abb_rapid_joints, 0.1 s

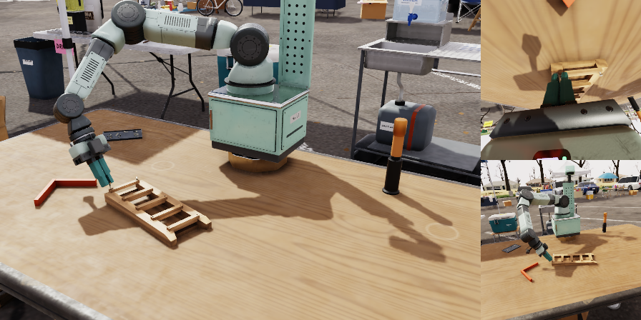R joints 63 76 45 84 -24 52 -105, 450 -231 55, 2 52 -85, -100 9 3, 6. Camera 1232 675 616, -78 -47 -40, -52 86 0
MoveAbsJ [62.9,75.7,45.1,83.9,-24.4,52.1,-105.4], vmax, fine, tool0;
g_MoveTo 6.0;

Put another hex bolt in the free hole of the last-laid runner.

MoveAbsJ [62.9,75.9,45.0,83.7,-24.4,52.0,-105.5], vmax, fine, tool0;
g_MoveTo 0.1;
